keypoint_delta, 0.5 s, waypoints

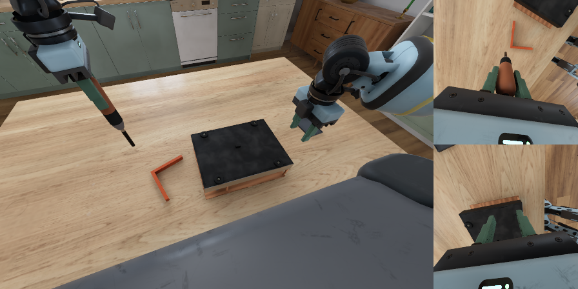R 252 354 319, 2 100 1, 31 0 -95, 46. L -263 221 297, 0 100 1, 47 1 -88, 32. Base. Head -18 53. Camera 557, 0 80 60, 100 0 0

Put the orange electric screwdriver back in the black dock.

R500500500 L500499500486500528516500472 B492586499 E501500
